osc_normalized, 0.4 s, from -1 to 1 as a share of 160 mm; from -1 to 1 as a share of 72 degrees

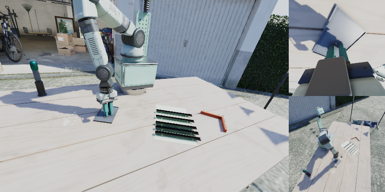R 271 -255 18, 10 3 -99, -26 97 0, 17. Camera 861 -373 451, -77 43 -47, 43 90 11

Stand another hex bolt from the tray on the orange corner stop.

[0.000, 0.000, 0.000, 0.000, 0.000, 0.000, 0.77]
